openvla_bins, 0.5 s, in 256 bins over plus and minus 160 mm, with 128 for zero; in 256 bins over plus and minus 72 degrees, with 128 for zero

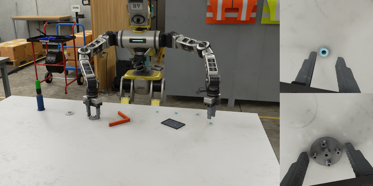R -276 136 1679, 1 94 33, 82 18 -54, 64. L 403 128 1588, 2 94 33, 67 -25 69, 34. Base. Camera 697, -1 -94 -33

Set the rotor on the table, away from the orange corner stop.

128 128 128 128 128 128 97 128 128 128 128 128 128 79 128 128 128
